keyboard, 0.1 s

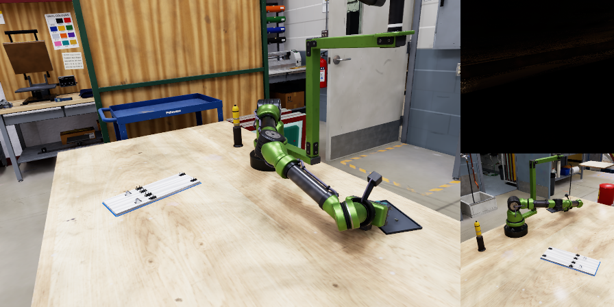R 368 451 752, 67 33 67, -71 0 71, 6. Camera 473, -3 33 94, 100 8 0

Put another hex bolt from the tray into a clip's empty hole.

> r3 x6
